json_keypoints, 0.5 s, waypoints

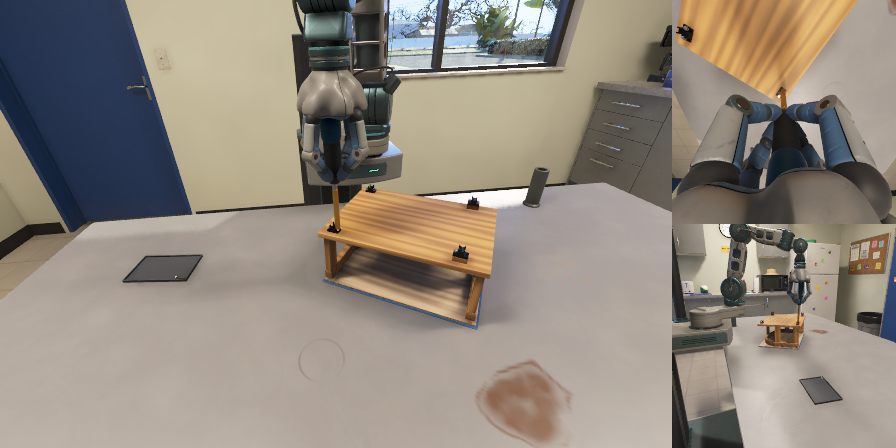R 522 -67 261, 0 0 -100, 70 -72 0, 16, tips 0 -17 154, 17 0 155, 0 18 155, -17 0 155. Base. Camera 1024 -125 448, -86 10 -51, 14 99 -4
{"arm": {"points": [522.0, -66.5, 380.6, 509.3, -54.1, 260.6, 534.3, -79.6, 260.6], "thumb": [0.0, -17.3, 154.2], "index": [17.3, 0.0, 154.6], "middle": [0.0, 17.5, 154.7], "ring": [-17.2, 0.0, 154.6]}, "base": [0.0, 0.0, 0.000]}

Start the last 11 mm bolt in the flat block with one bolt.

{"arm": {"points": [523.1, -65.4, 398.5, 515.5, -58.3, 278.5, 530.3, -73.5, 278.5], "thumb": [0.0, 0.8, 144.2], "index": [-11.7, 0.0, 134.6], "middle": [1.0, -15.5, 129.6], "ring": [13.5, -1.0, 132.7]}, "base": [0.1, -0.1, 0.000]}
